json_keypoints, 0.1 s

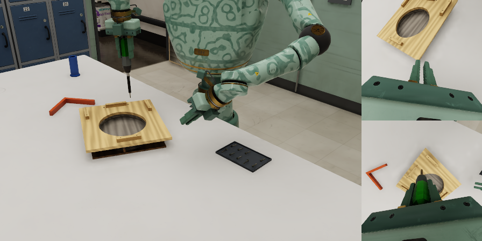R 351 -207 1005, 0 4 -100, -9 99 4, 30. L 476 77 863, -1 -71 -71, -83 40 -38, 10. Base. Camera 1433 482 1402, -81 -36 -46, -40 91 0
{"right": {"points": [351.8, -211.9, 1124.9, 353.7, -231.7, 1003.9, 349.1, -181.8, 1006.0]}, "left": {"points": [477.4, 161.8, 948.4, 463.5, 83.1, 857.7, 488.6, 71.2, 869.1]}, "base": [0.0, 0.0, 0.000]}

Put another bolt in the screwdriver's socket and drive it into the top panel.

{"right": {"points": [339.0, -219.6, 1108.7, 341.2, -236.4, 988.6, 336.0, -201.3, 988.8]}, "left": {"points": [478.1, 173.9, 949.2, 466.1, 104.7, 850.7, 488.5, 89.3, 863.4]}}
